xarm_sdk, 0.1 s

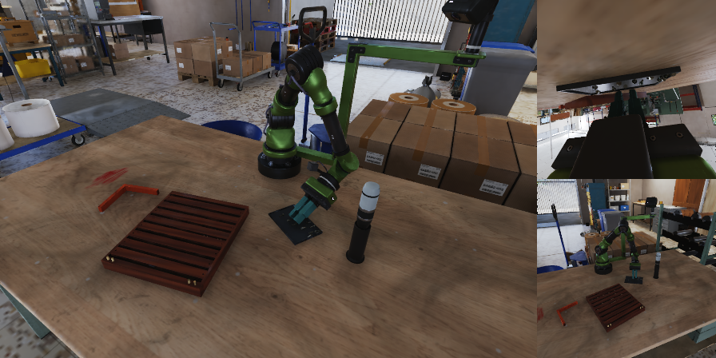R 266 202 31, 74 -36 -57, 44 90 0, 12. Camera 871 459 586, -72 -42 -54, -51 86 1
arm.set_servo_cartesian([266.0, 201.7, 31.0, -179.8, 55.2, 154.0])
arm.set_gripper_position(108)

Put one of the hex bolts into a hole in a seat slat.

arm.set_servo_cartesian([266.5, 202.5, 25.0, -179.9, 55.1, 154.0])
